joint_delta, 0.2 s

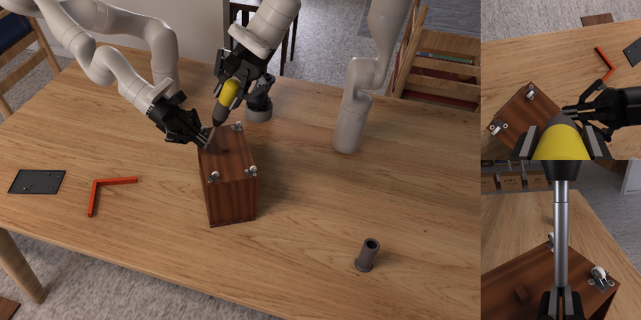R joints -44 59 -80 125 -6 6 78, 439 -35 244, 15 89 -44, 98 -17 0, 3. L joints -13 9 -45 85 -8 64 166, 457 53 422, 24 -41 -88, -29 -89 34, 37. Camera 1150 309 967, -67 -22 -71, -32 95 1

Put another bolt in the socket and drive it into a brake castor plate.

R500500495499499499499499 L500500500503499497500489
